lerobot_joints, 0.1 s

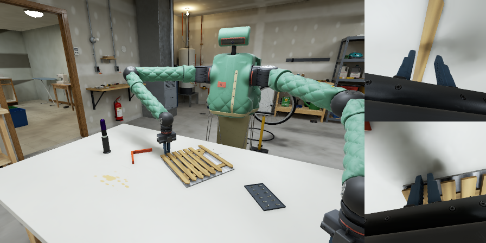R joints 95 49 -123 119 -103 63 14, 630 -222 26, 1 0 -100, -85 52 0, 9. L joints 80 44 -94 54 -90 76 150, 972 540 54, 0 0 -100, 65 76 0, 38. Torso joints 673. Base. Camera 1445 339 539, -83 -46 -31, -48 87 0
{"right_j1.pos": 94.8, "right_j2.pos": 49.2, "right_j3.pos": -122.9, "right_j4.pos": 119.1, "right_j5.pos": -103.2, "right_j6.pos": 62.8, "right_j7.pos": 13.9, "right_grip.pos": 9, "left_j1.pos": 79.7, "left_j2.pos": 44.0, "left_j3.pos": -93.6, "left_j4.pos": 54.4, "left_j5.pos": -90.0, "left_j6.pos": 76.5, "left_j7.pos": 150.0, "left_grip.pos": 34, "t1.pos": 672.6, "forward.pos": 0.0, "left.pos": 0.0, "turn_left.pos": 0.0}

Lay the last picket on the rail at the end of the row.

{"right_j1.pos": 94.7, "right_j2.pos": 48.9, "right_j3.pos": -122.7, "right_j4.pos": 118.9, "right_j5.pos": -103.1, "right_j6.pos": 62.8, "right_j7.pos": 14.0, "right_grip.pos": 9, "left_j1.pos": 79.7, "left_j2.pos": 44.1, "left_j3.pos": -93.6, "left_j4.pos": 54.5, "left_j5.pos": -89.9, "left_j6.pos": 76.4, "left_j7.pos": 150.0, "left_grip.pos": 34, "t1.pos": 672.6, "forward.pos": 0.1, "left.pos": 0.0, "turn_left.pos": 0.0}
